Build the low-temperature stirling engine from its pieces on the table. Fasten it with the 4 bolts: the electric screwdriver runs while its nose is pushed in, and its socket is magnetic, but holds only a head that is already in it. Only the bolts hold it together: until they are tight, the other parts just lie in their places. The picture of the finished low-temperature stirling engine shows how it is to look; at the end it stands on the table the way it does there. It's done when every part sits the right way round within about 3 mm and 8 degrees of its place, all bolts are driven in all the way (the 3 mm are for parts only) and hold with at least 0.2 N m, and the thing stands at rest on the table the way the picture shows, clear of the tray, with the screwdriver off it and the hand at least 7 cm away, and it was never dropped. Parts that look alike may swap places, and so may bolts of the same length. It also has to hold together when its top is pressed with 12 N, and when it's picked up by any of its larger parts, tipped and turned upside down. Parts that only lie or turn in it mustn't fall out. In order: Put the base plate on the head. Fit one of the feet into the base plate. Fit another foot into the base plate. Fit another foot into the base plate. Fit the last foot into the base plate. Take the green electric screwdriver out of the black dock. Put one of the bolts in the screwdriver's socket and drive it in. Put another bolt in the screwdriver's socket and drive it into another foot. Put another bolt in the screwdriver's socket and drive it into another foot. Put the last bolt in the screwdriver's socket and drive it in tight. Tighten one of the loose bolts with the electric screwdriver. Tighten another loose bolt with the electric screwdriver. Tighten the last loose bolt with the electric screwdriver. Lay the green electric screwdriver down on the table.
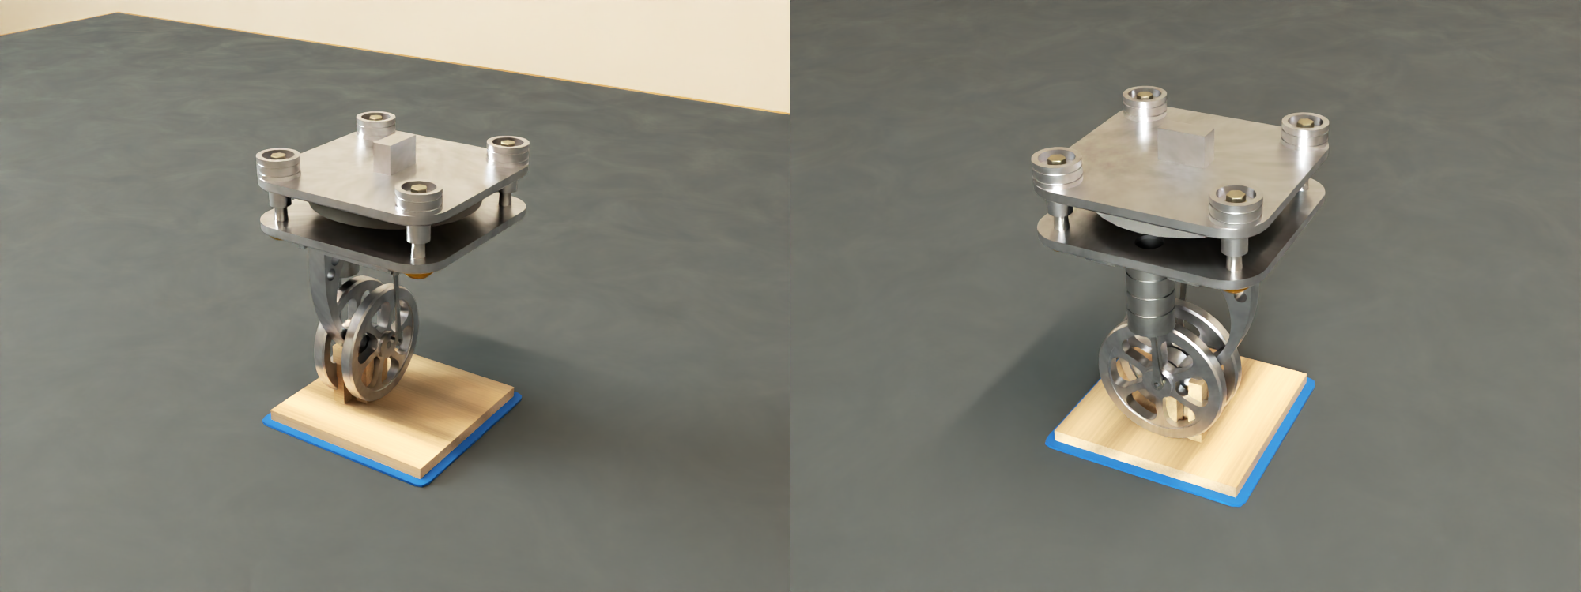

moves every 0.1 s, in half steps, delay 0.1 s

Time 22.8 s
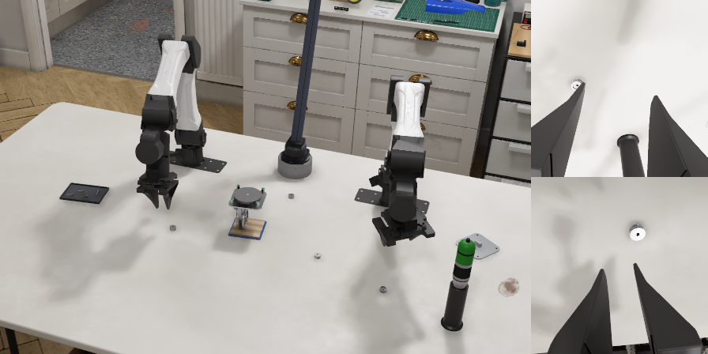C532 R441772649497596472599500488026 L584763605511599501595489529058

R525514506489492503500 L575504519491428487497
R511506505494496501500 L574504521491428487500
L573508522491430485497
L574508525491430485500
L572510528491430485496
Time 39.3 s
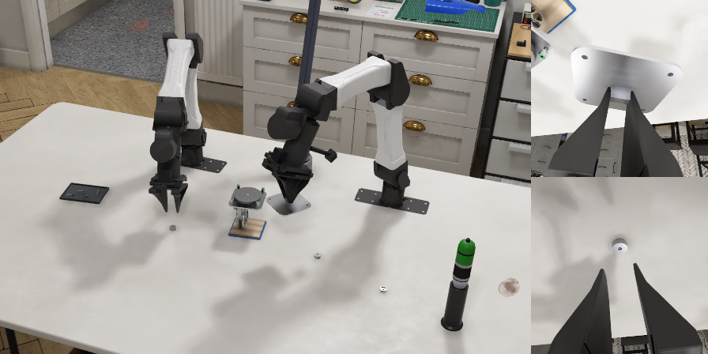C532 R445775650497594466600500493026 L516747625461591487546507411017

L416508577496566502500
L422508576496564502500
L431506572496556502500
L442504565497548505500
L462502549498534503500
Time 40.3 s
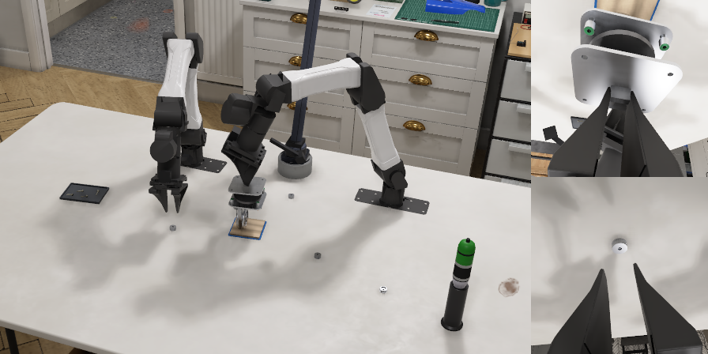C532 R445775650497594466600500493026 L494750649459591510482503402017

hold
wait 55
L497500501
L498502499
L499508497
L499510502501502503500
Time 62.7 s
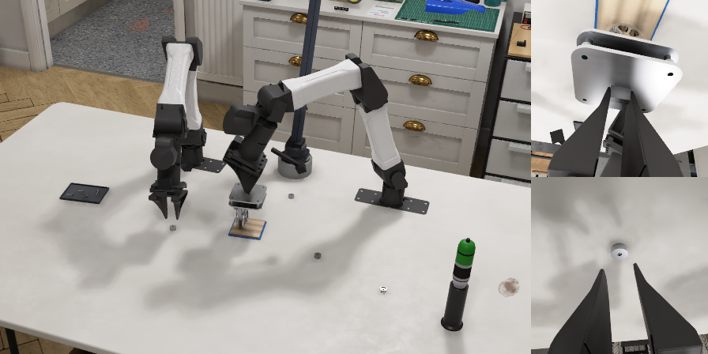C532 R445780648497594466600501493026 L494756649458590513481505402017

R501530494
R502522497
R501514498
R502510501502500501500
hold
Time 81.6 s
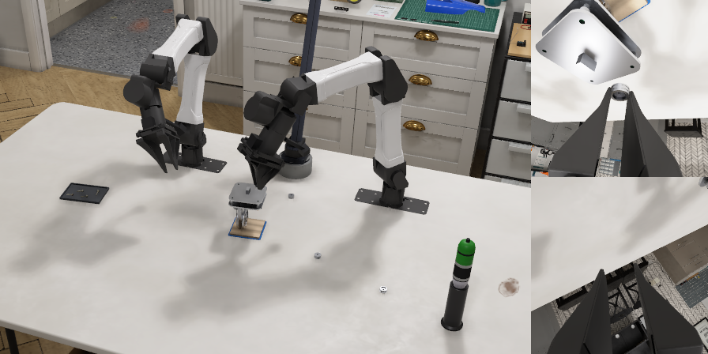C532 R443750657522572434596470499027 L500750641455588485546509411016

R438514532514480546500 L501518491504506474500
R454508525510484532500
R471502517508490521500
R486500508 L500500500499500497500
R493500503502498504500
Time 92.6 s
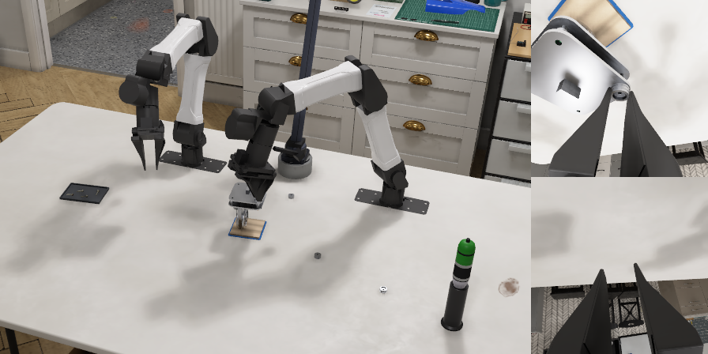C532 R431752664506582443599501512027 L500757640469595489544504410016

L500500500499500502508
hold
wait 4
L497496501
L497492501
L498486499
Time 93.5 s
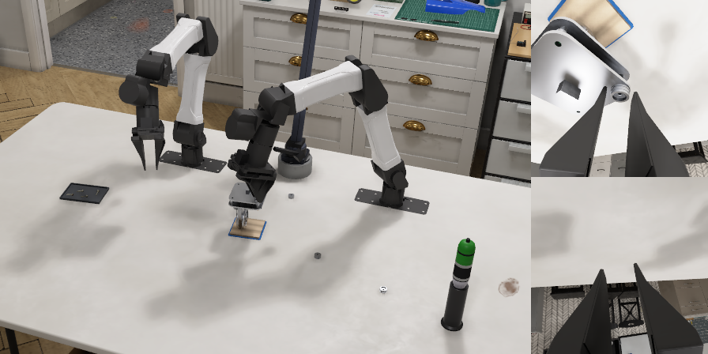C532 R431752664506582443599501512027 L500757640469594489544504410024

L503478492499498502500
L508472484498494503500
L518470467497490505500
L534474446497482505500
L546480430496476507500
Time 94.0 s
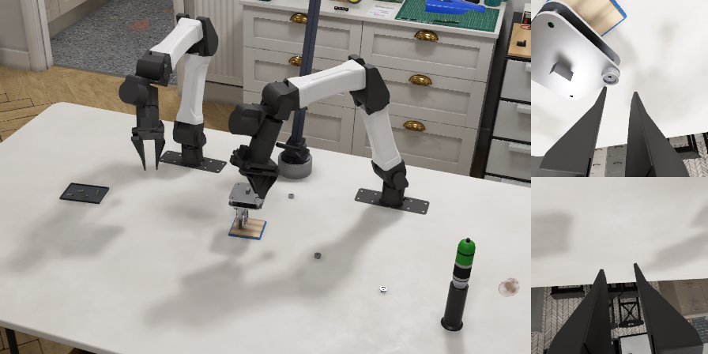C532 R431752664506582443599501512027 L503752635468594486548503412024

L556492422496472507500
L564506420497470505504
L570520419498470503500
L575528422499470502500
L581530428500470500497
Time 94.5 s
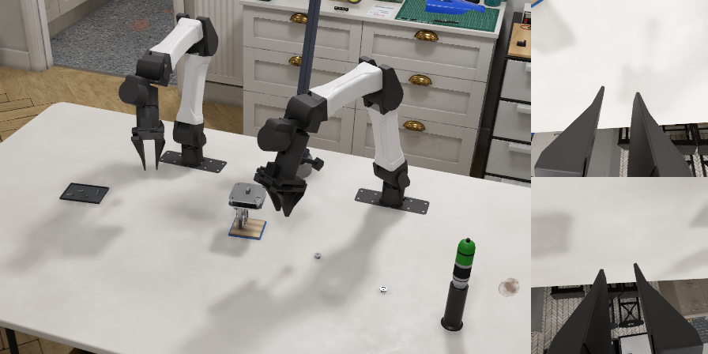C532 R431752664506582443599501512027 L517753616469592476568503427028

L584530434500470500500
L587530436499470502500
L591530441499470502500
L594530448500470500500
L597532454500470500500
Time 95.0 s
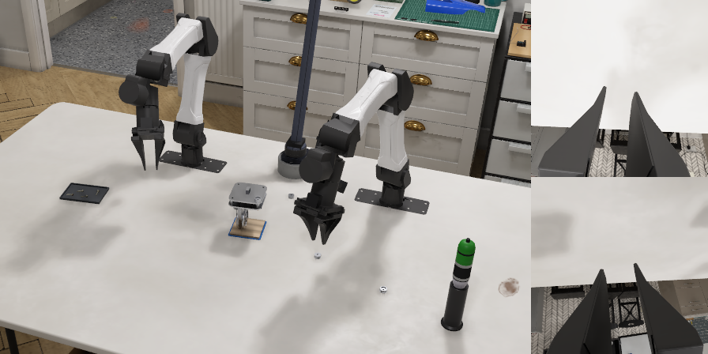C532 R431752664506582443599501512027 L538761599477592468585503447025

L600534461500470500504
L602538469502470501500
L600544475504472500500
L592548482506474499500
L577548489507478497500
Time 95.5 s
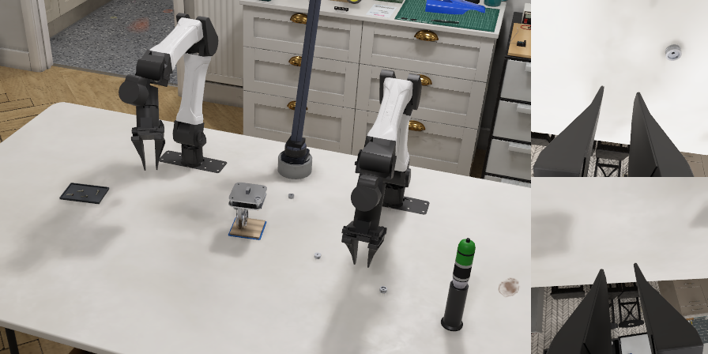C532 R431752664506582443599501512027 L563771591486593465595503470029

L561546496508482498500
L544536502508488498503
L528524504506492499500
L514512504503496499495
hold
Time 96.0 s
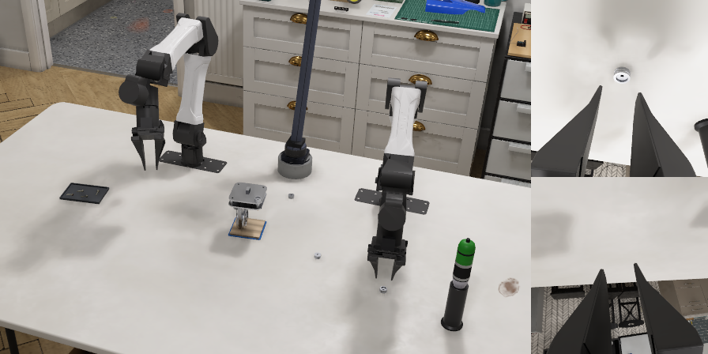C532 R431752664506582443599501512027 L575779590492594468598502482032

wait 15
L501506498
L502508497
L501512494
L500516493
L500520488
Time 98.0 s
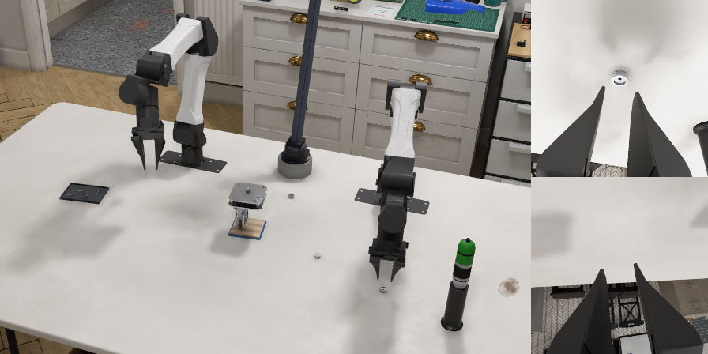C532 R431752664506582443599501512027 L574780590492595469598502482027

L499524490
L500524493
L500520496
L504516498
L499512502
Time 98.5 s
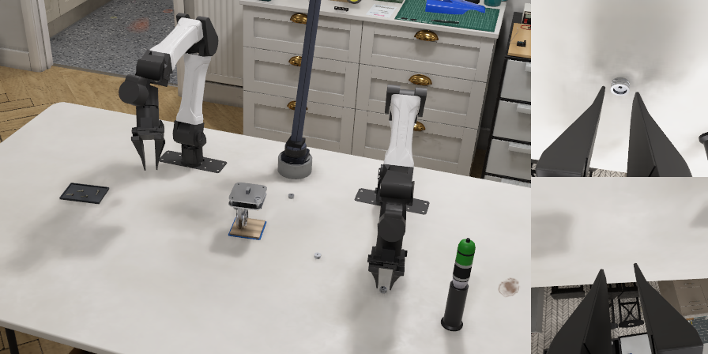C532 R431752664506582443599501512027 L574784588492594468598502482027

L501510503
hold
hold
L499504502502500501494
hold
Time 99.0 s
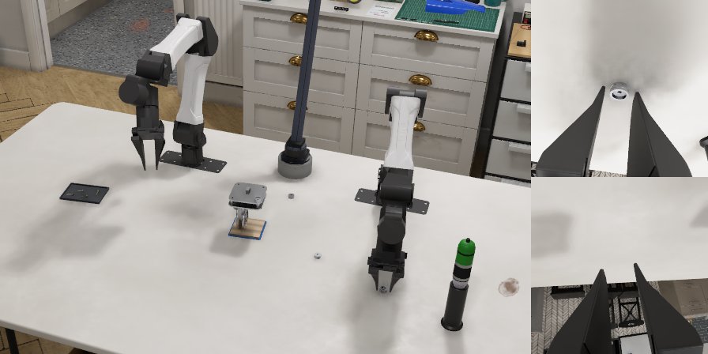C532 R431752664506582443599501512027 L574785588492594468598502482027

L501504503502500501494
L502504501
L502504501501500498494
hold
hold
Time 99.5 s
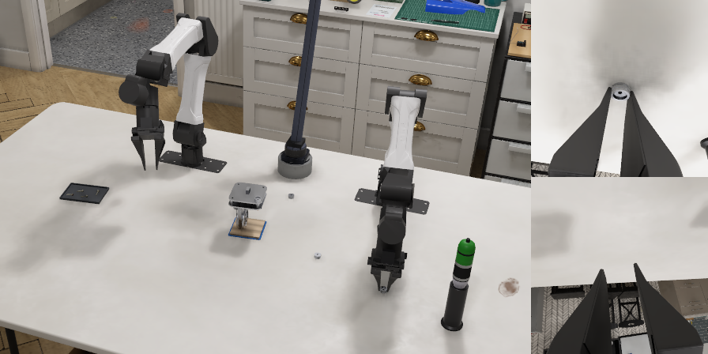C532 R431752664506582443599501512027 L574785588491594468598503482016

hold
L502504501
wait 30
L502500501
L502496501
L494484501500502500500
L481470500497506501500
L463454503494512501500
L442444506492518502500
L425440514491522504500
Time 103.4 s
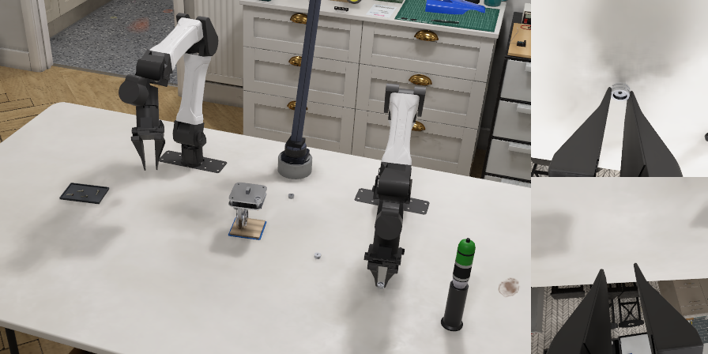C532 R431752664506582443599501512027 L571781589490594469597503478016

L416444525491526504500
L411450536493528503500
L408456541496530502500
L406460548497530501500
L407462555497532501500
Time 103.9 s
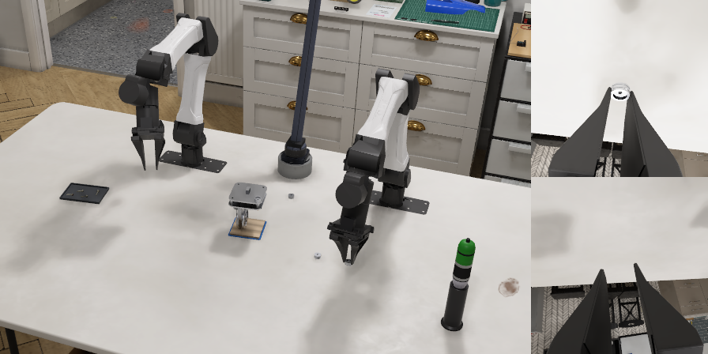C532 R431752664506582443599501512027 L550770595480592467590504457016

L410462561499532502500
L415464565499532502500
L419464569500532500500
L424464575500530500500
L428464580499530502500
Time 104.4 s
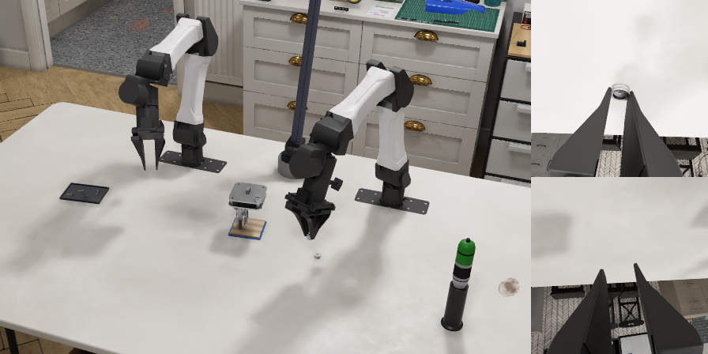C532 R431752664506582443599501512027 L529762610471592473575504434016

L435464585499532502500
L440466588499532502500
L444466593500532500500
L448474597501532498500
L453480598502532497500
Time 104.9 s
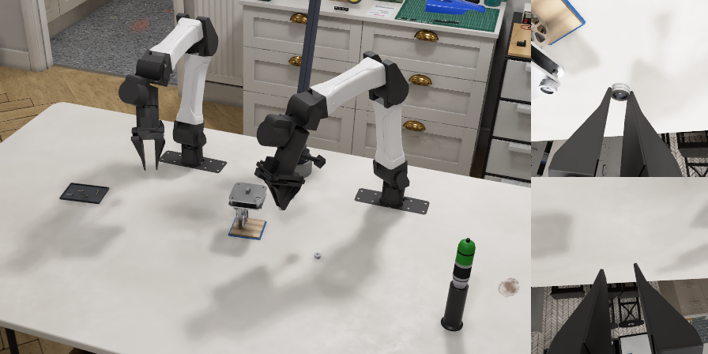C532 R431752664506582443599501512027 L513755631465592482555505417016

L463490590503530495500
L471498581501526494500
L480504565501520494500
L487506546501514494500
L491504525502508497500
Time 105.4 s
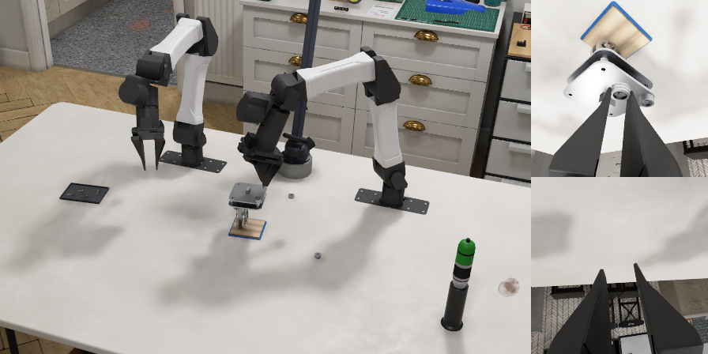C532 R431752664506582443599501512027 L504752652465593492534505406016

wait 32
L499500502
L499502502
L500508500
L500514500
L500516504
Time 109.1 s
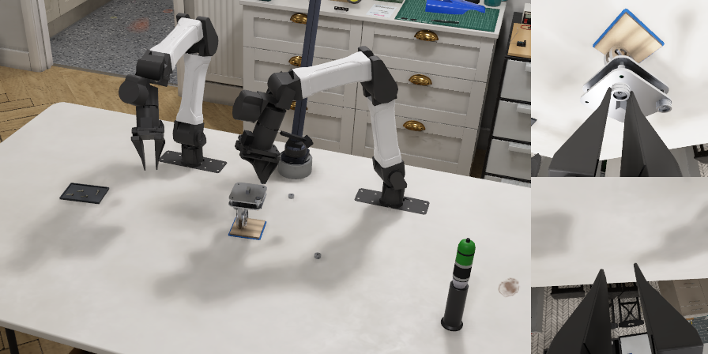C532 R431752664506582443599501512027 L503753655466594494531505405016

L498514503
L499512502
L500508500
L500506500
hold
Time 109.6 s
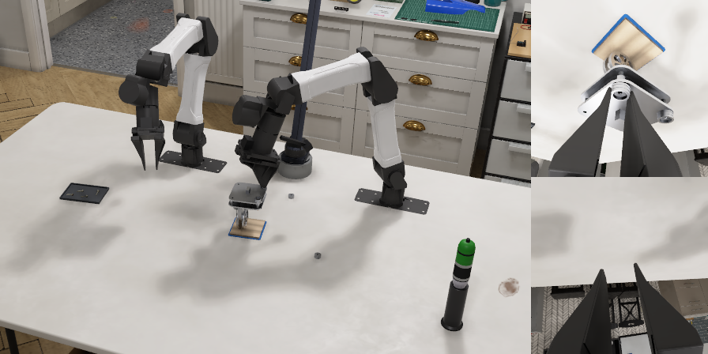C532 R431752664506582443599501512027 L503756655466594494531505405016

L499502502
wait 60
L499504502500500500515
L499504502500500500508
hold
hold
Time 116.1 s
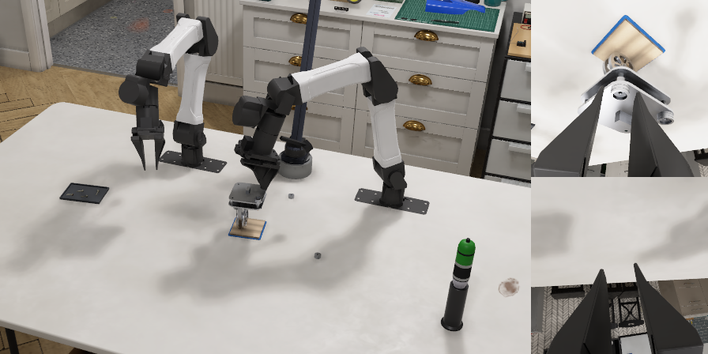C532 R431752664506582443599501512027 L503757655466594494531505405024

hold
L497502501
hold
L497496501
L498490499
L501482494499498502500
L506478487498496503500
L515480472497490505500
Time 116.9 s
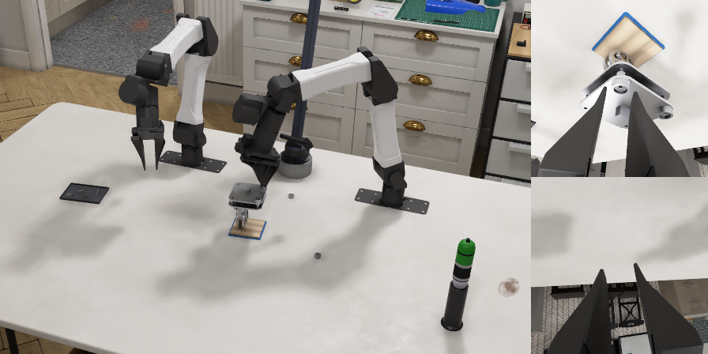C532 R431752664506582443599501512027 L504755655466594494531505405024

L524484454497484508504
L537500438496478507500
L547516428496472507500
L556534426498470503500
L559546428499472502500
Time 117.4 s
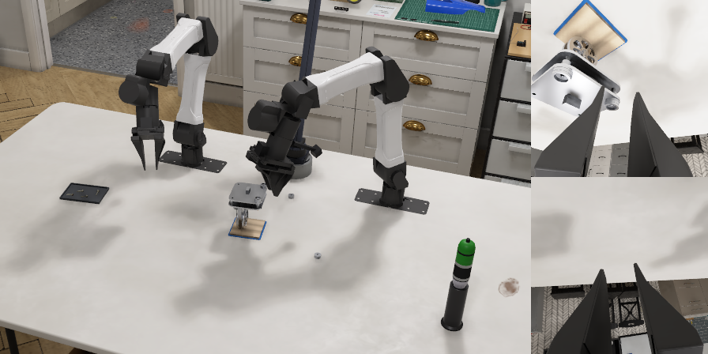C532 R431752664506582443599501512027 L511755641463592485547505412028

L564552432500472500500
L570552438501472498503
L572554446501472498500
L571558455502474497496
L562558468503478495500
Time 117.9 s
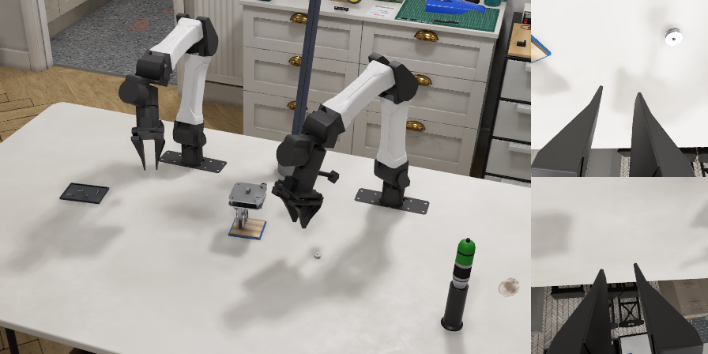C532 R431752664506582443599501512027 L528768626469592477567504426029

L554552477506482494500
L542544486506486494500
L529536492505490496500
L515522498
hold
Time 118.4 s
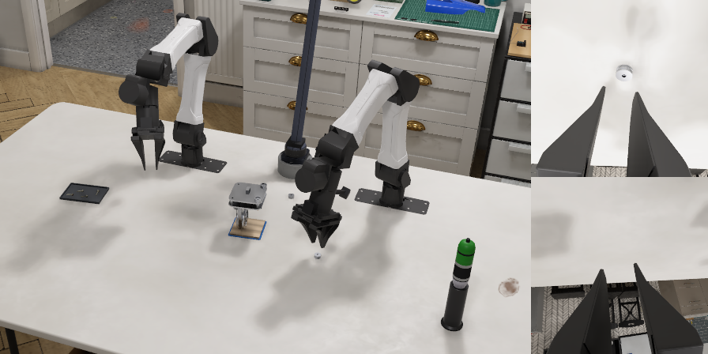C532 R431752664506582443599501512027 L538779621476594477576504435027

hold
L502504501
hold
L503504499
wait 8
L499506497
L498510496
L497516493503498499500
L498518492
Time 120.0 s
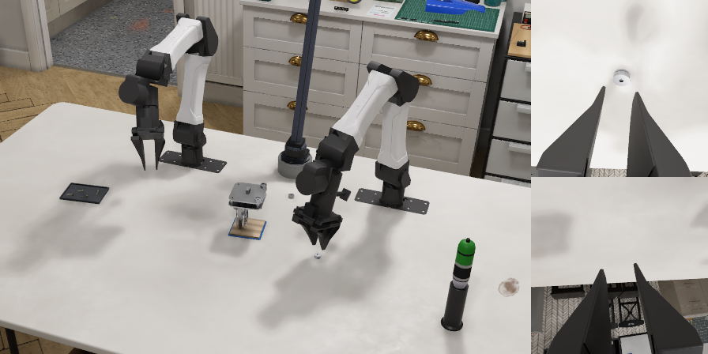C532 R431752664506582443599501512027 L538780621476594477576504435027

L497522493
L494520494500500500500
L497518498
L501516498
L503512499
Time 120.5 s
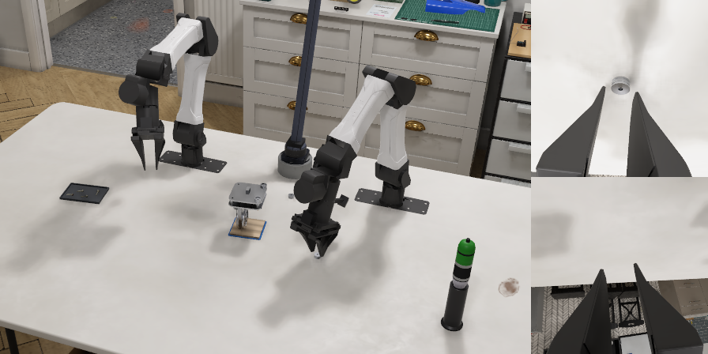C532 R431752664506582443599501512027 L537784620476595478576504435027

L501508503
L501506503
hold
hold
L500502500500500500494
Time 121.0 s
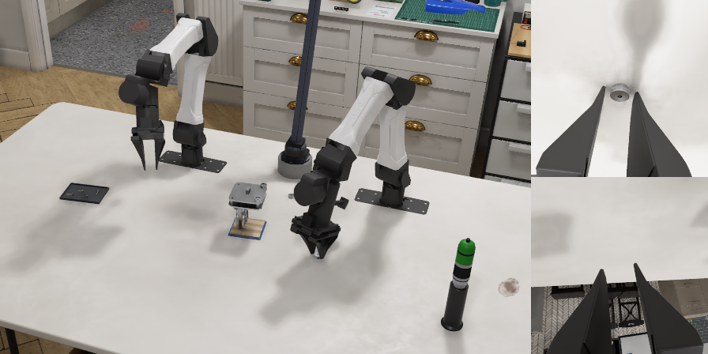C532 R431752664506582443599501512027 L537785620476595478576504435027

hold
hold
L501502498500500500494
hold
L500502500500500500494
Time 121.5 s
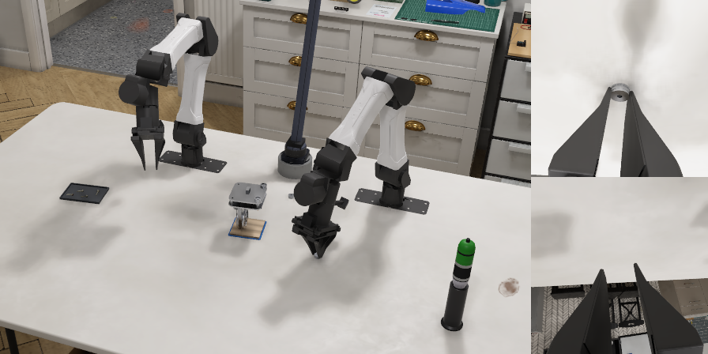C532 R431752664506582443599501512027 L537785620476595478576504435017

hold
hold
hold
hold
L500502500
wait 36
R501500494497502501500 L500500500
R508498484492502497500 L500494500
R518498464484502495500 L496486502502496504500
R532496445476502490500 L488474504504492509500
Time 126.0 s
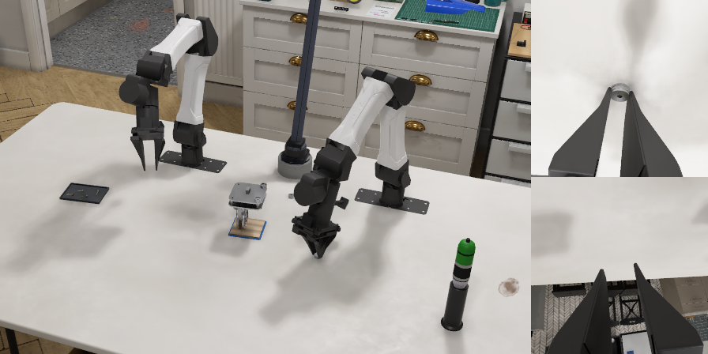C532 R431752662506581442599501511027 L537785620477595478576504435016

R551490430467502484500 L471458508506484520500
R568484422462502478500 L458448514511476531500
R581474423459500475500 L447438521517468541500
R588468430460496470500 L440430528524464548500
R594460443462492467500 L437420533529464551500
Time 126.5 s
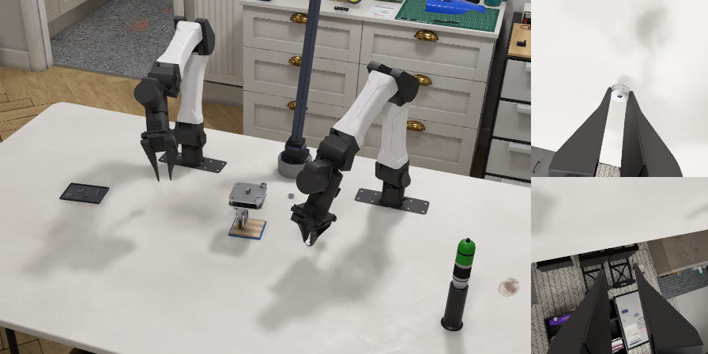C532 R444749646515561422599490511027 L530776623462591482582524449016

R600456454463490465500 L441416538535466553500
R605450469464486463500 L447412540539468550500
R605448483466484460500 L453408541541472547500
R606444500469480459500 L459400543544478546500
R605440514472476459500 L469394546546482543500
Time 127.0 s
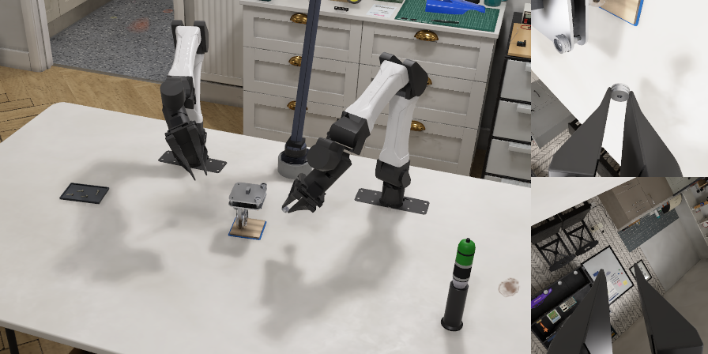C532 R468738635536527410590466526027 L516756632431572491572568486016

R602438529473474460500 L479392546548486540500
R598440540476472459500 L487394546548490537500
R592442553479470461500 L496398547549494535500
R583444564481466462500 L503400552549500531500
R572448569483466466500 L509406550548504525500
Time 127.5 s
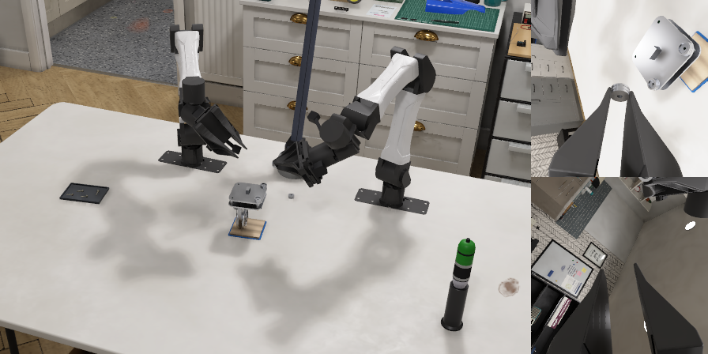C532 R492724642558492419566447553027 L511731644411546506546585525016

R556456568486470470500 L512418545541506521500
R541466559489476476500 L514438535533506516500
R527476543493482484500 L513458525524504510500
R516486527496490491500 L508476514513504506500
L505488508505502503500
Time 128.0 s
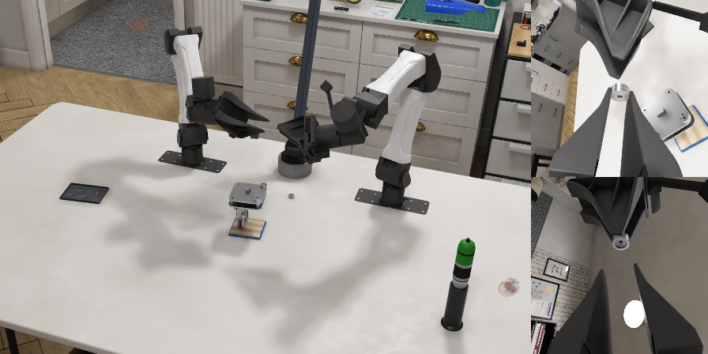C532 R505714656570469435539441571027 L513713653406527522534579550016

hold
R501500503500498500500
hold
hold
hold
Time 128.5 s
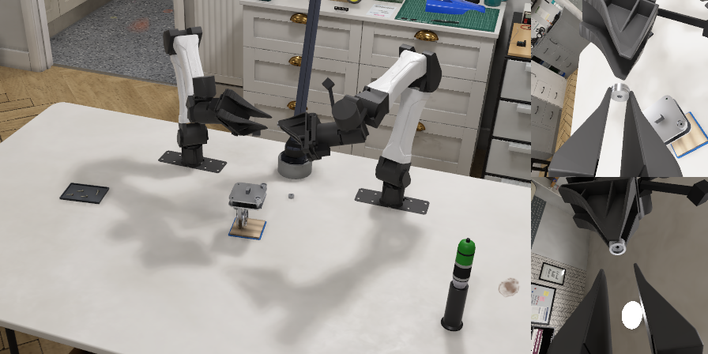C532 R506713657570467437537441572027 L514712654406525523534578552016

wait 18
R503498499
R507498497498500499500
R511496490497502501500
R516494486497502501500
R518490486
R517492487498502499500
R516494489
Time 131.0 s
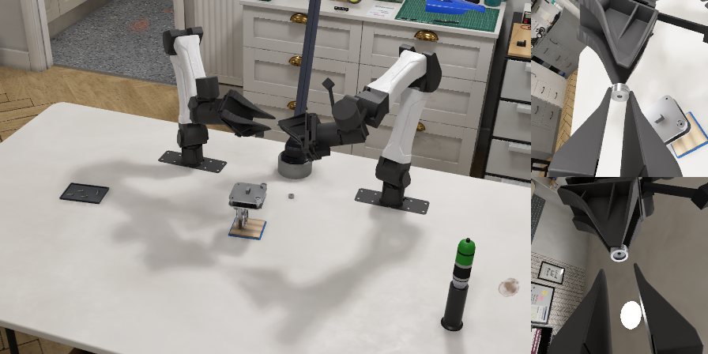C532 R509713655570467437537442572027 L514712654406525523534578552016

R514496490
R513496491497500501500
R509496494
R508496495
hold
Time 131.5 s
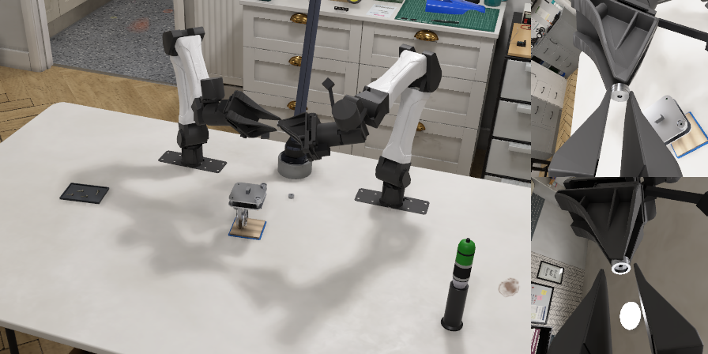C532 R512712653570466437538442572027 L514712654406525523534578552016

hold
R501496498498500499494
hold
R503496499498500499494
hold
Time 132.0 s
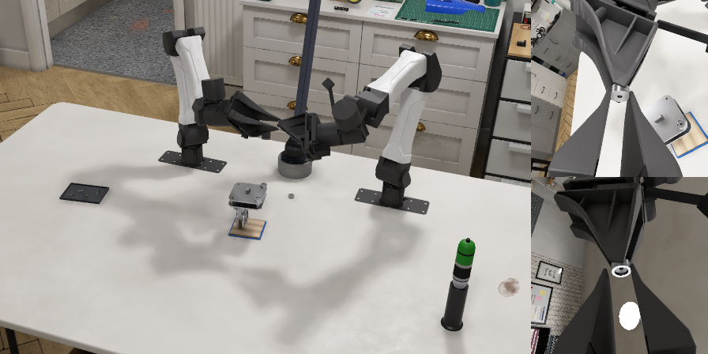C532 R512712653570466437537442573021 L514712654406525523534578552016

R499498497500502500494
hold
L501496503
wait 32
L502496501500500500515
L502496501500500500511
L501496503
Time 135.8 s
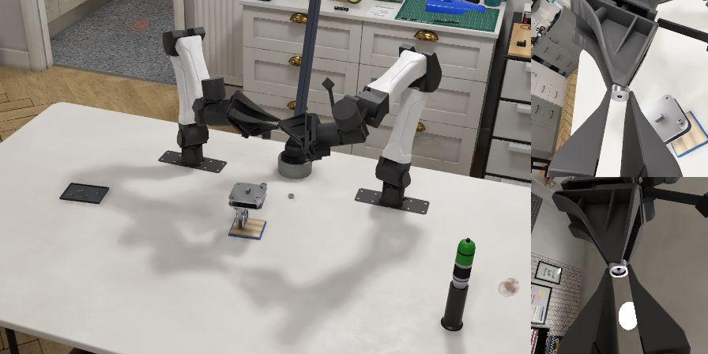C532 R512712653570466437537443573016 L514712654406525523534578552021

hold
L501496498499500502500
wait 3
L504496498
L509496496
R498498499 L514498492
R496500500 L520500491497500501500
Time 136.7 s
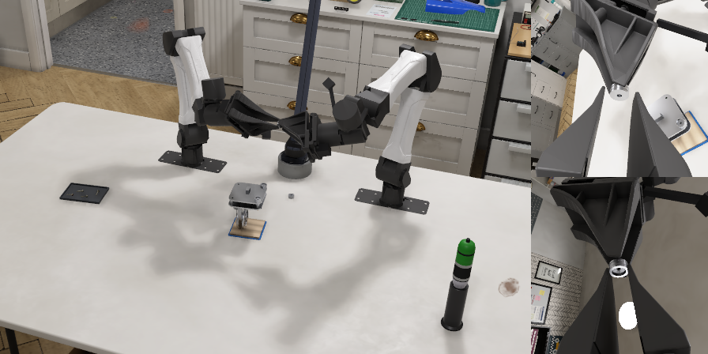C532 R512712653570466437537443573016 L514712654406525523534578552027

R490506496502504504500 L518508495491504499500
R487518487508508510500 L508522505486508496500
R484532473514514518500 L494542517476512492500
R483548459522518528500 L482560529468516487500
R478562453528522539500 L474576545460522484500
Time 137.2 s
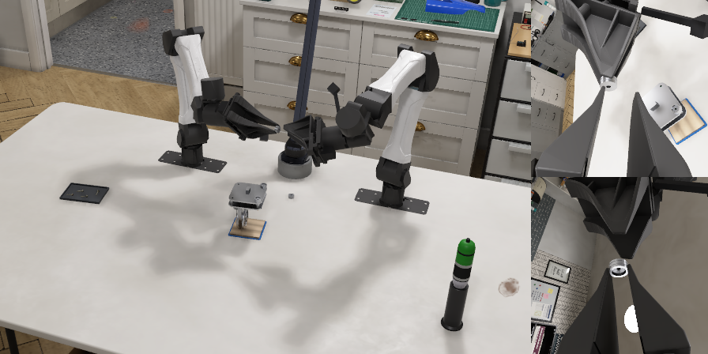C532 R510716651569474432545441568016 L517716654408530524538582543027

R470572458531522548500 L473588554457526482500
R460576473534520555500 L477594563452532482500
R451576491535518557500 L486596560451536481500
R444574507536512560500 L493598560448540482500
R438568520536506560500 L502596558448542482500
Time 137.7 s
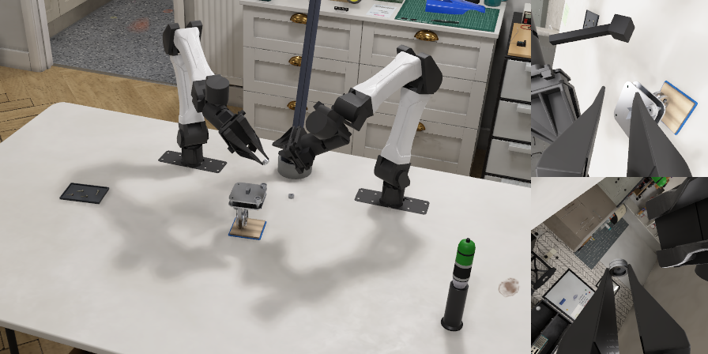C532 R503735643557522421577452542016 L511736667420552529554584499027

R442554525538500559500 L508594555448544482500
R446542518540498556500 L516588550450546483500
R454530502544494554500 L522584544448548484500
R464524487548490551500 L527578540450550485500
R473520476546488548500 L530572535450552485500
